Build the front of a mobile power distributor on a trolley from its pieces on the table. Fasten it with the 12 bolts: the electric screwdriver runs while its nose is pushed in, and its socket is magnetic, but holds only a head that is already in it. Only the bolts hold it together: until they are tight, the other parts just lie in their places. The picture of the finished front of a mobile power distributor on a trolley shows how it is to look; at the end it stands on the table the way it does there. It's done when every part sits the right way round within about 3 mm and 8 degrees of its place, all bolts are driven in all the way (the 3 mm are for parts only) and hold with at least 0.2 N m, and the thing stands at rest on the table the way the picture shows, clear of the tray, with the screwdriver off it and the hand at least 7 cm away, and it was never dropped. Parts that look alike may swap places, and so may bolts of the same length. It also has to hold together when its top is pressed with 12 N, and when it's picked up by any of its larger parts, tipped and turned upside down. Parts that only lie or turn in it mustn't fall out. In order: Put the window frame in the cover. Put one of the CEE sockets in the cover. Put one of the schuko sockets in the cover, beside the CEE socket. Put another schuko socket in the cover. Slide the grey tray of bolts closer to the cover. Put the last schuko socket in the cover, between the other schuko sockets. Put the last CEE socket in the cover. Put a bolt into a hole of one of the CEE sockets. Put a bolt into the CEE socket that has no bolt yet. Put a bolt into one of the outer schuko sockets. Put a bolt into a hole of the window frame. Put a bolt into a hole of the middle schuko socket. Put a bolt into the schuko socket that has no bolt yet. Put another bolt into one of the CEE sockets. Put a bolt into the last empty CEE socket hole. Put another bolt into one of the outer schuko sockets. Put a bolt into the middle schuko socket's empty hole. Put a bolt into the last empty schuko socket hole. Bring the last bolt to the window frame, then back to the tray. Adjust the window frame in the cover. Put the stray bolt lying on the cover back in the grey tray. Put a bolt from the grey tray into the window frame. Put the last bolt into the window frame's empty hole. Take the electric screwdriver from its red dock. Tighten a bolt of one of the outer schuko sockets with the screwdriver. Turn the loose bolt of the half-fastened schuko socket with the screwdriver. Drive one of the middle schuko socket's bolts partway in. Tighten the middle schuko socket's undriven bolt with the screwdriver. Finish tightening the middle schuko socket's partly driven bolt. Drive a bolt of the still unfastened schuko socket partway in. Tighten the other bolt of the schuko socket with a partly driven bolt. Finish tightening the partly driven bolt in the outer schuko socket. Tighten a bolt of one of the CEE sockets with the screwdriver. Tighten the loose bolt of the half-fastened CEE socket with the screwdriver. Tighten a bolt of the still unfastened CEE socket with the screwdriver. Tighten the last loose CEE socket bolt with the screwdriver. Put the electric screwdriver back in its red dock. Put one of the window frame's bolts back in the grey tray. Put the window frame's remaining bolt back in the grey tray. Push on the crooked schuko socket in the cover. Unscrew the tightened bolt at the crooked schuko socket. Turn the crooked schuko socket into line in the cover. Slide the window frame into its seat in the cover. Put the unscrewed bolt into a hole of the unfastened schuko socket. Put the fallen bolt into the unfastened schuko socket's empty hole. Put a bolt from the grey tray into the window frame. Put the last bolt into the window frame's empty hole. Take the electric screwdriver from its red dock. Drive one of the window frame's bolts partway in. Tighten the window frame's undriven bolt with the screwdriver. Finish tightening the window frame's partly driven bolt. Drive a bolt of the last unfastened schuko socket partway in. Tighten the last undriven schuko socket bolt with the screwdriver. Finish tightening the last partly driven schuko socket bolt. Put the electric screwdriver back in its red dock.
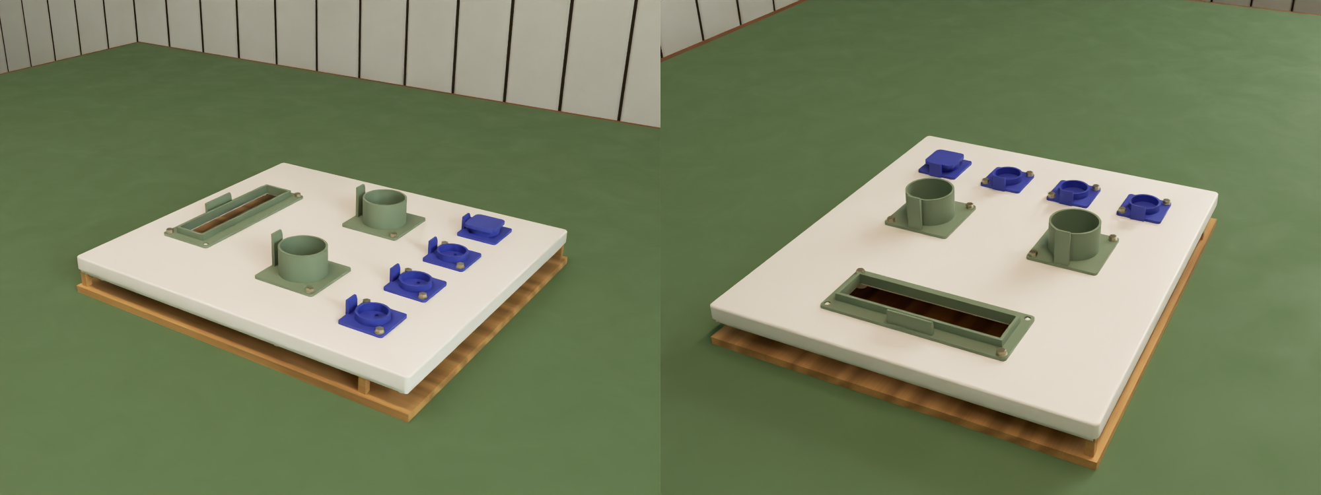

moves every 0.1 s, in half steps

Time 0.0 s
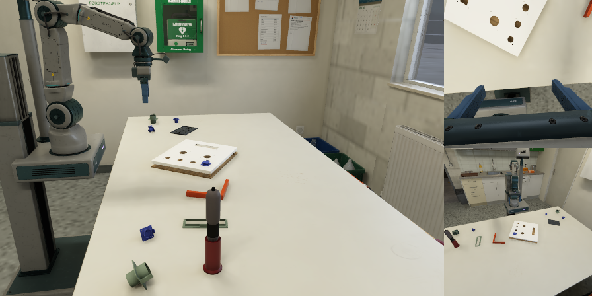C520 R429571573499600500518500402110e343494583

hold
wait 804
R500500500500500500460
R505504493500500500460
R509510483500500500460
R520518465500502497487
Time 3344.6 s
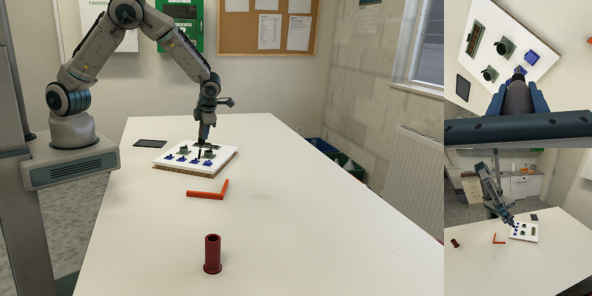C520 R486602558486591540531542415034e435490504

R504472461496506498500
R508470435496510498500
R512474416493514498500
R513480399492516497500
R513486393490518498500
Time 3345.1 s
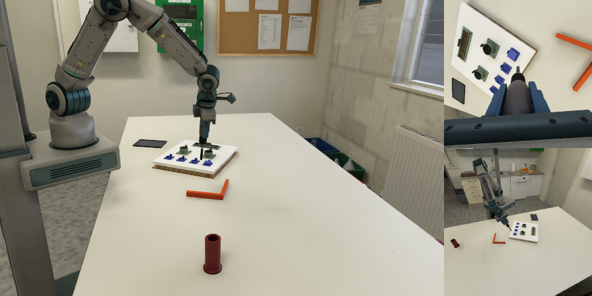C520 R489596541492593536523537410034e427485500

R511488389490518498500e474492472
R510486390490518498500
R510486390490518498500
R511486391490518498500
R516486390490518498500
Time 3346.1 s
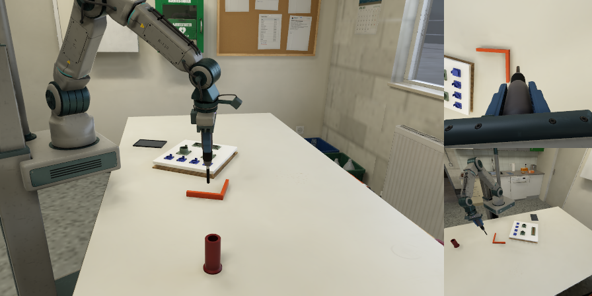C520 R495589483502598520492520402034e420485489

R513482387490518501500e501516469
R511482389490518501500
R510484387490518501500
R510484387490518501500
R510484387490518501500
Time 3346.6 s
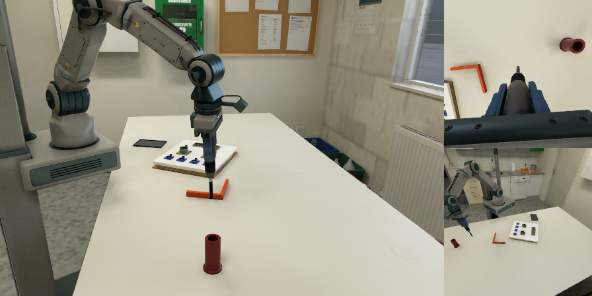C520 R498585456503599512478512403034e422490481

R510484387489518502500
R510486390490518504500
R510488393490516504500
R509494404491514502500
R507498420493512501500
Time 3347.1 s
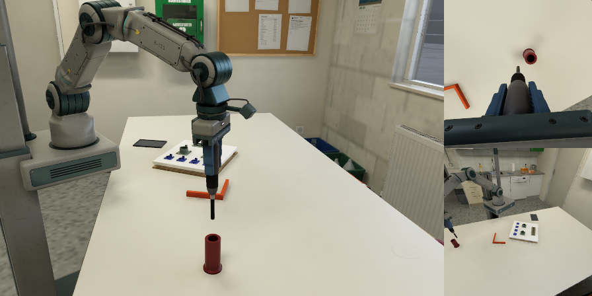C520 R500582425501600503462503408034e428502473

R505502446494510500500
R503504470
R500502489497502500500
R499500496
hold
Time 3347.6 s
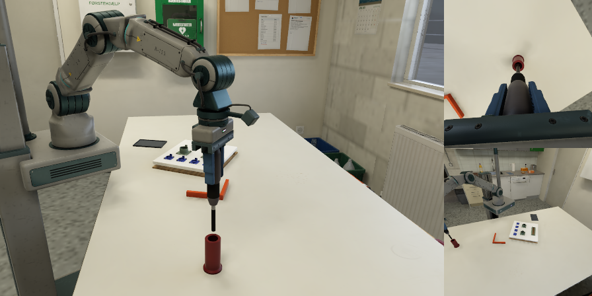C520 R501583417501600500458500409034e431506470

hold
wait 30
R500502500
R499510501
R499524501
R496540501
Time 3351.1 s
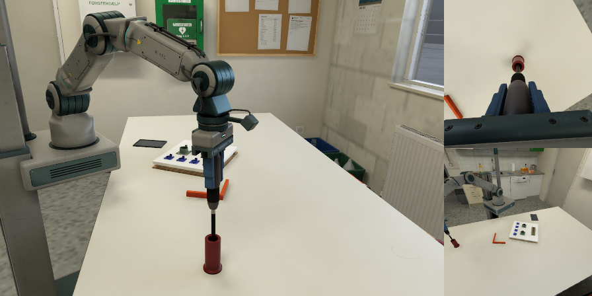C520 R501587417501600499458500409034e431507470

R496554501
R497558500e503520486
R499558501
R497556500
R499550501
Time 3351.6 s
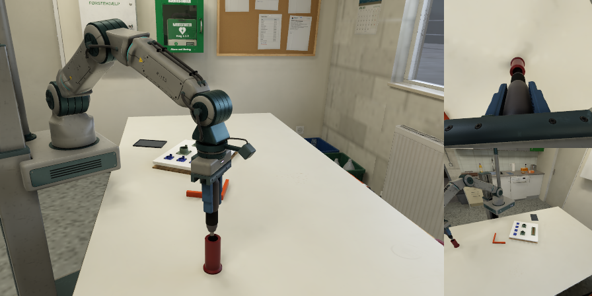C520 R500601417501600499457500409034e432512467

R500540500
R501528501
R501520501
R501512501
R499508501
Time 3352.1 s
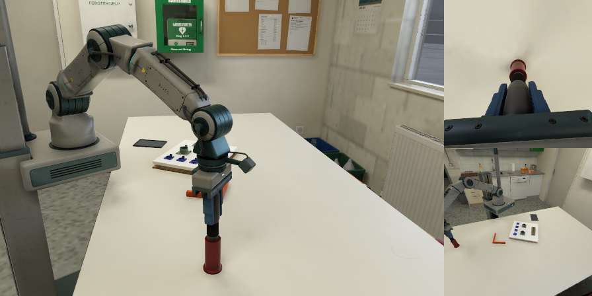C520 R501609417501600499458500409034e434515466

hold
hold
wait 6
R499504501501500501520
hold
R499502501
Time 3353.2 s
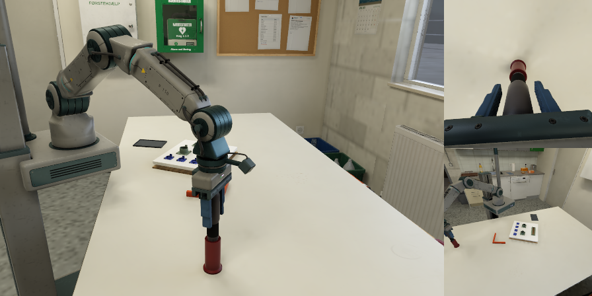C520 R501609417502600499458500409054e434515466

hold
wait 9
R500494500
R499482501
R500460500
R500442500
